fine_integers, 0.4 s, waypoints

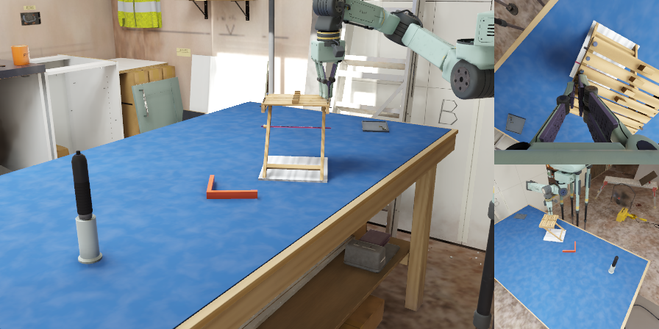R 605 147 227, 1 -3 -100, 63 78 -2, 5. Base. Camera -122 1554 529, 56 -77 -32, -81 -58 -1
60486,14668,22725,10360,29476,-407,475,0,0,0

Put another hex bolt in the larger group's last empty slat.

60333,14498,22511,10363,29479,-340,28,11,16,1
